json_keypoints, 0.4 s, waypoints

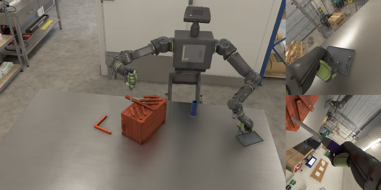R 651 -395 1169, 98 16 -13, -18 98 -10, 0, tips 35 63 103, 20 37 69, 5 36 68, -9 33 63, -22 37 55. L 580 330 779, 10 -2 -99, -31 -95 -1, 1, tips 18 -35 106, 18 -58 108, 7 -43 74, -10 -40 66, -22 -39 60. Base. Camera 1960 -254 2090, -80 -5 -60, -7 100 1
{"right": {"points": [533.6, -414.5, 1184.5, 652.7, -404.6, 1169.8, 649.1, -385.0, 1167.8], "thumb": [35.1, 63.4, 102.8], "index": [19.8, 36.9, 69.0], "middle": [5.1, 35.9, 68.1], "ring": [-9.1, 32.5, 63.4], "little": [-21.9, 37.3, 54.7]}, "left": {"points": [568.2, 332.0, 898.6, 577.1, 319.7, 779.1, 583.5, 339.4, 779.4], "thumb": [17.9, -35.3, 106.3], "index": [18.3, -58.5, 107.7], "middle": [6.5, -43.5, 74.5], "ring": [-9.7, -40.3, 65.9], "little": [-21.6, -39.2, 59.5]}, "base": [0.0, 0.0, 0.000]}

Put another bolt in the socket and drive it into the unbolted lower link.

{"right": {"points": [533.5, -414.4, 1185.3, 652.5, -404.5, 1170.2, 649.0, -384.9, 1168.2], "thumb": [34.0, 65.8, 101.4], "index": [21.0, 44.8, 57.9], "middle": [4.6, 43.9, 59.1], "ring": [-9.4, 42.6, 51.5], "little": [-21.8, 37.3, 54.8]}, "left": {"points": [576.4, 328.5, 894.0, 585.7, 317.0, 774.4, 592.2, 337.0, 774.9], "thumb": [17.9, -35.6, 106.4], "index": [18.3, -58.4, 107.7], "middle": [6.3, -43.6, 74.1], "ring": [-9.7, -39.7, 65.3], "little": [-21.4, -39.3, 58.9]}}
